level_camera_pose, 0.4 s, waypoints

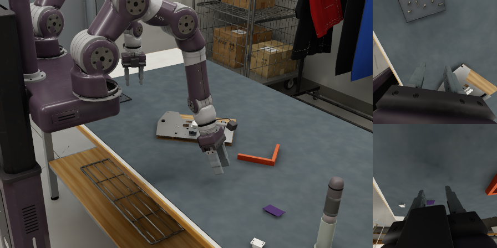R 132 772 1230, 34 91 -23, 41 8 91, 52. L -201 695 1754, 0 100 -1, 97 0 24, 46. Base. Camera 845, 1 45 89, 100 -2 0
R533693558534591477541508591052 L450674689500600499597500524046 B500500500

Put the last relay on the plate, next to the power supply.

R543692520549581466551505586057
